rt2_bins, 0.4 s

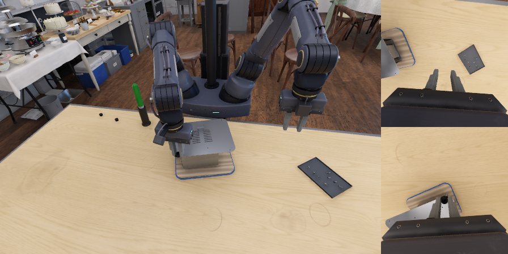R 587 -2 145, 0 0 -100, 0 -100 0, 17. L 468 357 212, 0 -1 -100, 0 100 -1, 30. Camera 1000 199 657, -71 -25 -66, -26 96 -8

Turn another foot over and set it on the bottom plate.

0 128 128 128 128 128 128 182 128 128 128 128 128 128 185
